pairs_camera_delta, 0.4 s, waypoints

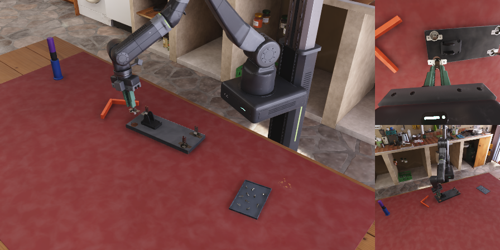R -225 -85 1585, 14 85 50, 82 18 -54, 12. Base. Camera 971, 0 -81 -59

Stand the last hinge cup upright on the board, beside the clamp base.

position x=+1 y=+31 z=+11 rotation rx=-0.2 ry=+0.5 rz=+0.3 grip=-12 | base forward=+0 left=+0 turn_left=+0.0
